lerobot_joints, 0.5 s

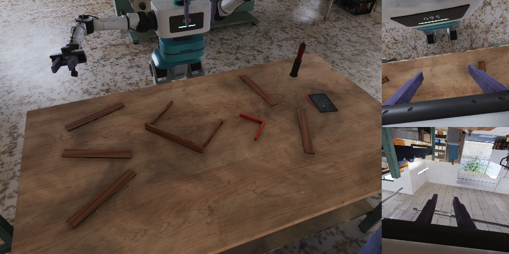R joints -22 99 23 78 93 14 -172, 628 -642 1155, 96 -12 27, 11 99 5, 45. L joints 127 11 -69 86 -52 115 -89, 304 16 1099, 0 0 -100, 0 100 0, 128. Torso joints 203. Base. Camera 1580 -489 1693, -67 24 -70, 34 94 0
{"right_j1.pos": -22.0, "right_j2.pos": 99.0, "right_j3.pos": 22.8, "right_j4.pos": 77.9, "right_j5.pos": 92.6, "right_j6.pos": 13.6, "right_j7.pos": -171.7, "right_grip.pos": 35, "left_j1.pos": 126.8, "left_j2.pos": 11.3, "left_j3.pos": -69.5, "left_j4.pos": 86.2, "left_j5.pos": -51.7, "left_j6.pos": 115.3, "left_j7.pos": -89.2, "left_grip.pos": 100, "t1.pos": 203.4, "forward.pos": 0.0, "left.pos": 0.0, "turn_left.pos": 0.0}

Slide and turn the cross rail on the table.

{"right_j1.pos": -15.1, "right_j2.pos": 109.8, "right_j3.pos": 1.6, "right_j4.pos": 79.1, "right_j5.pos": 111.4, "right_j6.pos": 22.3, "right_j7.pos": -172.3, "right_grip.pos": 35, "left_j1.pos": 126.6, "left_j2.pos": 11.5, "left_j3.pos": -69.5, "left_j4.pos": 86.7, "left_j5.pos": -51.7, "left_j6.pos": 115.1, "left_j7.pos": -89.1, "left_grip.pos": 100, "t1.pos": 205.6, "forward.pos": 0.0, "left.pos": 0.0, "turn_left.pos": 0.0}
